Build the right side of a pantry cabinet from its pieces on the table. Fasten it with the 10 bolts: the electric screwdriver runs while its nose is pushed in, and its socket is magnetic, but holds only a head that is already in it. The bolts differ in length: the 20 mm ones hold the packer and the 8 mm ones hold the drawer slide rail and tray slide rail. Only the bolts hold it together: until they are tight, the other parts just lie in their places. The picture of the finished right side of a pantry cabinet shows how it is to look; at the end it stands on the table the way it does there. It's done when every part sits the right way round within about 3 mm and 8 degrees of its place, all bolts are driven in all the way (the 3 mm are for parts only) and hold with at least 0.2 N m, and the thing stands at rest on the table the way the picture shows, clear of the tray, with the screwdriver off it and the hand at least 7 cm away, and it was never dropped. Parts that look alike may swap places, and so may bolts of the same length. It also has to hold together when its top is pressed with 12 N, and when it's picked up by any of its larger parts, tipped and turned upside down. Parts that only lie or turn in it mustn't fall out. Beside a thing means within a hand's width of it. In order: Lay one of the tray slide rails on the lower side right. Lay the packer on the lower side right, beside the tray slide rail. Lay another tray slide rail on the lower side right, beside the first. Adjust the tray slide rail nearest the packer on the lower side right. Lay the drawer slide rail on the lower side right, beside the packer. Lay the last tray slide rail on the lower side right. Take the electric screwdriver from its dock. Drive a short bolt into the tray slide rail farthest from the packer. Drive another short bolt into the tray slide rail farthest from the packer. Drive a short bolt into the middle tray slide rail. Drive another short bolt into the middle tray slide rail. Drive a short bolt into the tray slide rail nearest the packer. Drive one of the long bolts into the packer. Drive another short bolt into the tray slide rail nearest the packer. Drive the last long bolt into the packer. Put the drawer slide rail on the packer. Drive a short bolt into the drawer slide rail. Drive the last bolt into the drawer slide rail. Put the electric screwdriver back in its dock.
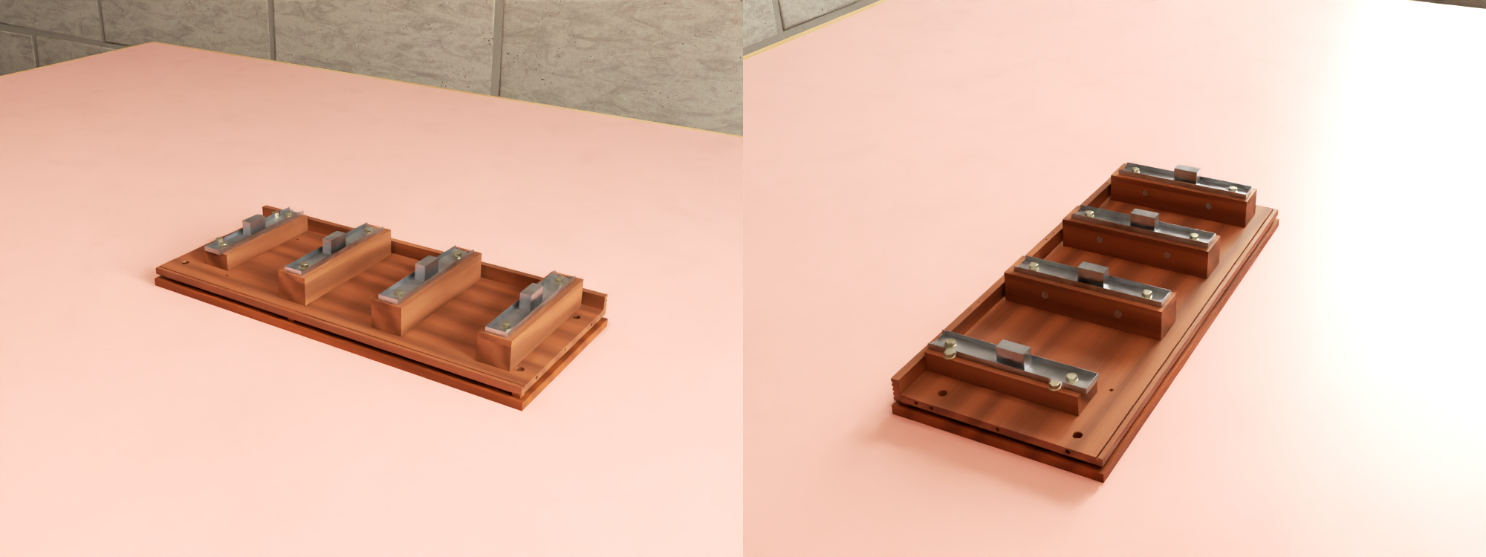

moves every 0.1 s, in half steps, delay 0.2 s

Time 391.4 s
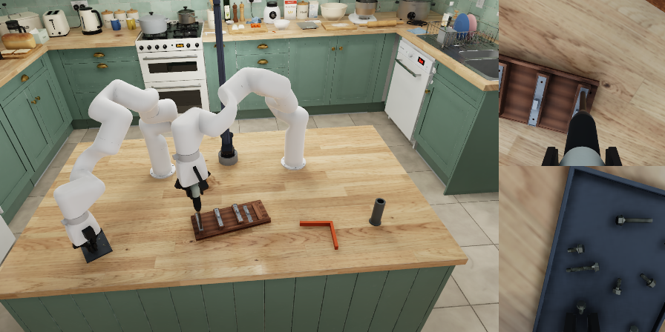C536 R345751465502600498564500577008e394635541 L448700483501600501416501446034e514635567

R498504500
R498504500 L500500500
hold
hold
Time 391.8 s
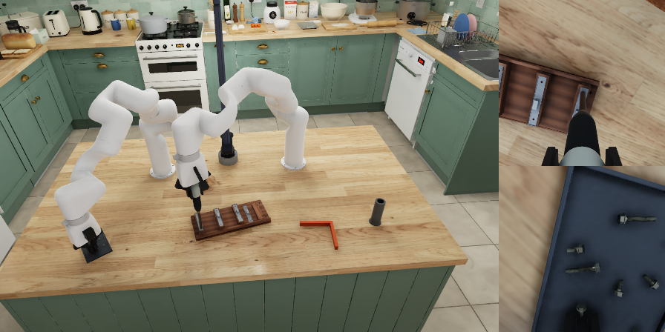C536 R345752465502600498563500577008e394635541 L448700483500600501416501446034e514635567

hold
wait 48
R500502500 L498500500
L498500502
hold
